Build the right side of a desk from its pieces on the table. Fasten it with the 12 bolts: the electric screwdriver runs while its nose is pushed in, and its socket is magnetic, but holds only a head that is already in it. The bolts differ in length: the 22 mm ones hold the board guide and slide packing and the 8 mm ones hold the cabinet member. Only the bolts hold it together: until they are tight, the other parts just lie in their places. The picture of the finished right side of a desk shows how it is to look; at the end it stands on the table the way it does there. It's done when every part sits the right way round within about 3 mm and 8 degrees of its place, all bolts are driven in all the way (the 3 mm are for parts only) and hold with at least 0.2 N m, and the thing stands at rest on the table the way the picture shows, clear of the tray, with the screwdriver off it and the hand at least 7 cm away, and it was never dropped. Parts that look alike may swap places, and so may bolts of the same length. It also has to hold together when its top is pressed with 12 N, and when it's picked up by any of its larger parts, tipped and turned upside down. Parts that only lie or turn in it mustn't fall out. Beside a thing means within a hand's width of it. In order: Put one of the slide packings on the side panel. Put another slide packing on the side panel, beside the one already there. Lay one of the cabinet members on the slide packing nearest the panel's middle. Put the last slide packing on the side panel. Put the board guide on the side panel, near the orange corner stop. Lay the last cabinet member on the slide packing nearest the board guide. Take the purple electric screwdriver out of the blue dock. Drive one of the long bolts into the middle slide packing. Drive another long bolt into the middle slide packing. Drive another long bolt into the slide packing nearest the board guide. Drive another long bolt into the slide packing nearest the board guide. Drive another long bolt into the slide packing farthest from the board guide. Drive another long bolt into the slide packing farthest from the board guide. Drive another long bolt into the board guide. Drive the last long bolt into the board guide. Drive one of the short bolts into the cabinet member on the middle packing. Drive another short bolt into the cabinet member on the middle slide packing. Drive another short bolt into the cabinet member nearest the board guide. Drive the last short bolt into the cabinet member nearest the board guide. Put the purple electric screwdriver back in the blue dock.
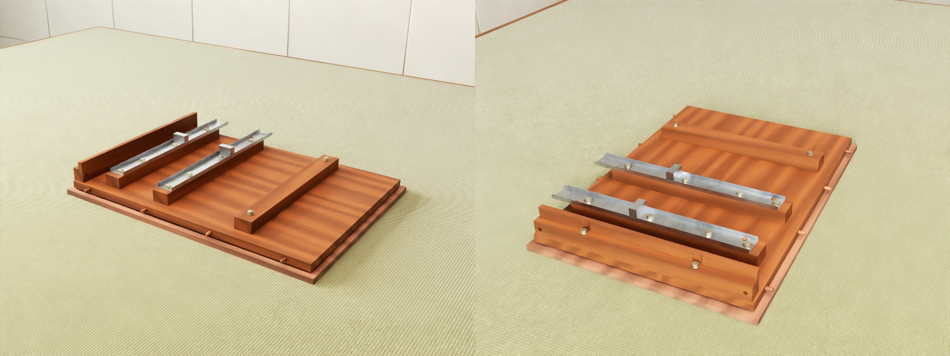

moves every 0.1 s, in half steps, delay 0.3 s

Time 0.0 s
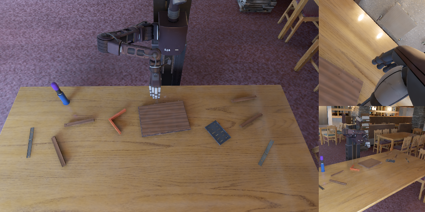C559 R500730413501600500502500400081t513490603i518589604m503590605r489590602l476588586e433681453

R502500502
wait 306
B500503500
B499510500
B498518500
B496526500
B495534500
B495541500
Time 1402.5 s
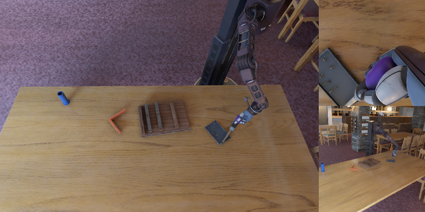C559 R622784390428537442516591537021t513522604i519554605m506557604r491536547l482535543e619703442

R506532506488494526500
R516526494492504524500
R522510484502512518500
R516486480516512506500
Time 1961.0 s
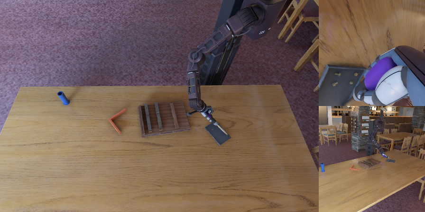C559 R585784396560556443527554580021t514521605i520553604m506556604r492536547l482535543e557710458

R502498502t499517495
hold
hold
R502498500
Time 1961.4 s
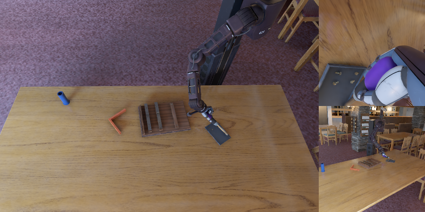C559 R585784396560556443527554580021t514521605i520553604m506556604r492536547l482535543e557710458

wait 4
R504498498502500500500
Re502496486
R506500498
R502506496496496498500e504498484
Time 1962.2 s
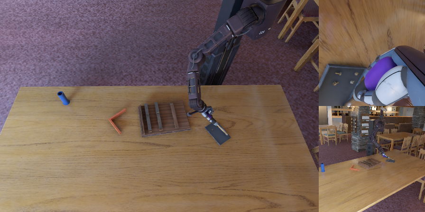C559 R585784396560556443527553580021t513521605i520553604m506556604r492536547l482535543e557710458

R494512488490486496500t500517496
R490520488482482494500
R494528498476488490500
R504532514476500490500t500517495
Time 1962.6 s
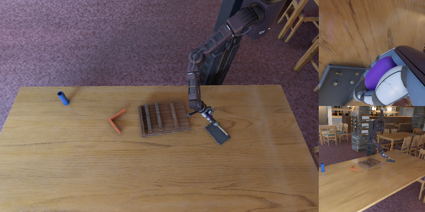C559 R584785395564552444524556579021t514521605i520553604m506556604r492536547l482535543e558710455

R514522524478510498500
R520504524486514508500
R522480514496510520500t498517495
R520466500502502528500
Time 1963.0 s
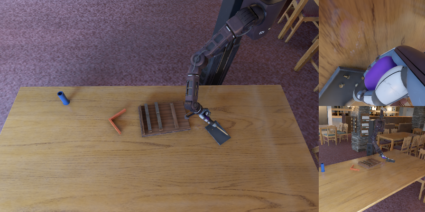C559 R584790396567541438526565571021t515520605i520553604m506556604r492536547l482535543e561714459

R510468486502488528500
R498480478498478520500
R490500476490474508500
R488516484482478498500
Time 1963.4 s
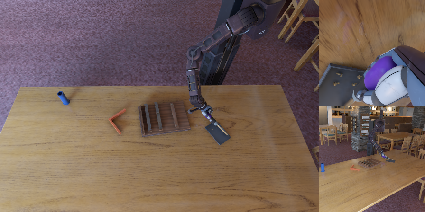C559 R586785397558549435518570569021t515520605i520553604m506555604r492536547l482535543e554708463

R492528496476486490500t497517495
R500530510476498490500
R514520522480510498500
R520502522486514510500
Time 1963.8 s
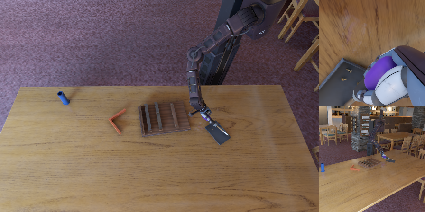C559 R583787394566544439508577564021t514520605i520553604m506556604r492536547l482535543e556710461

R522480514496510520500t499518495e474476524
R518468498502500526500
R510470486502488526500
R500480478498478522500
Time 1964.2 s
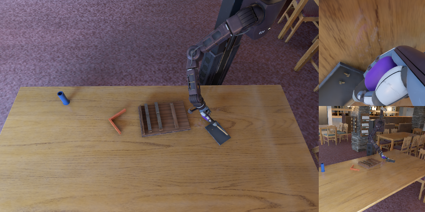C559 R585788397560540431508583555022t513520605i520553604m506556604r492536547l482535543e555711469

R492498478490474510500
R488516482482476498500
R492530498476486490500
R500532510474498490500
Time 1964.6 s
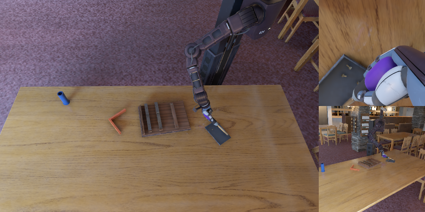C559 R585784394561547436491584553021t513520605i520553604m506556604r492536547l482535543e552705464

R512520520480510498500
R518504520488514508500
R522484514496510520500
R518472500502500526500e466452477
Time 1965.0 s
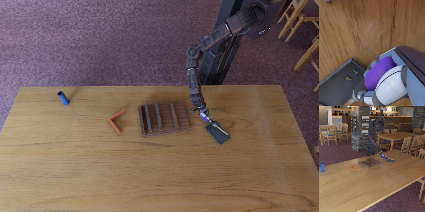C559 R584789396565534432494592539022t513520605i520553604m506556604r492536547l482535543e556712471

R510468486502488528500
R500478478498478522500
R494498478490474510500
R490516486482478498500
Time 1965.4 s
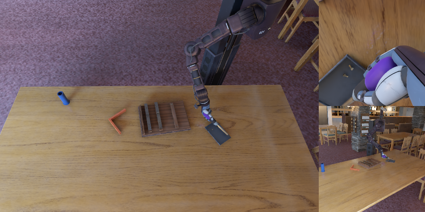C559 R586785396558541430481591538022t513520605i520553604m506556604r492536547l482535543e550705469

R492530498476488490500
R498532510476498490500
R508520518480508500500
R520500520488512510500
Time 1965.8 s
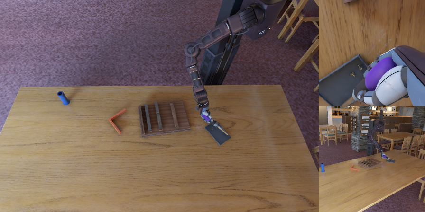C559 R583787394566535434476594526022t513520605i520553604m506556604r492536547l482535543e552707469

R526482514496508518500
R520470500502502526500e506510524
R506470484502490528500e510514512
R496480476498480522500e506506492
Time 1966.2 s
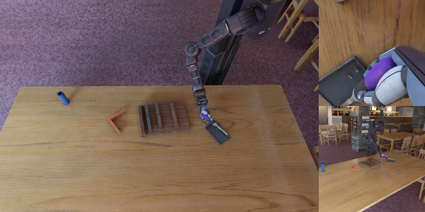C559 R586788397561531427474595518022t513520605i520553604m506556604r492536547l482535543e552709475

R492500478490474510500
R490518486480478498500t500517495
R492530498474486490500e500498484
R496530508474498492500t500517496
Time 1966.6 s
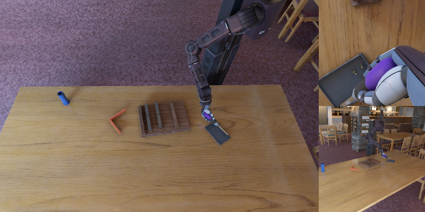C559 R585785394565537434459591511021t513520605i520553604m506556604r492536547l482535543e553710476

R510518518480510500500
R522502522488514508500
R524484514496510518500
R514474498502502526500
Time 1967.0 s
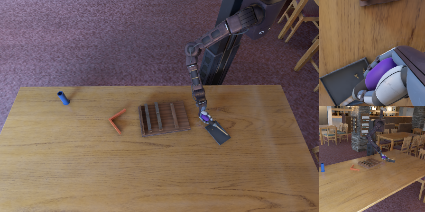C559 R584789395567524430463593497021t513521605i520553604m506556604r492536547l482535543e555712477

R506470484502492530500
R500480478500484524500
R500490482500486514500
hold
